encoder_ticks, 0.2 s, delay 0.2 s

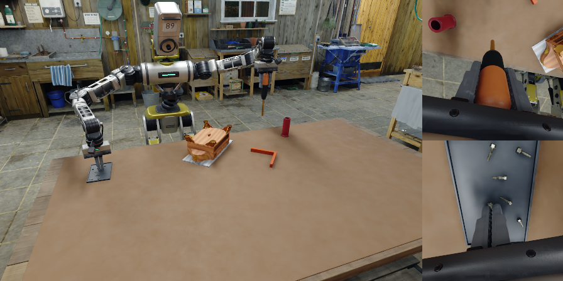R joints 62 57 -69 77 -104 83 9, 490 -390 775, 0 0 -100, 17 -99 0, 2. L joints 131 73 -106 87 -80 113 14, 395 457 1072, 1 1 -100, 0 -100 -1, 33. Torso joints 345. Base. Camera 1610 -195 1407, -86 25 -44, 29 96 0
2753,2694,1259,2923,864,2996,2146,2,3534,2877,838,3034,1141,3333,2208,33,345,0,0,2048

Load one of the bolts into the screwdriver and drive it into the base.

2761,2699,1263,2932,868,3008,2148,0,3526,2809,846,3159,1235,3286,2408,0,346,0,0,2048
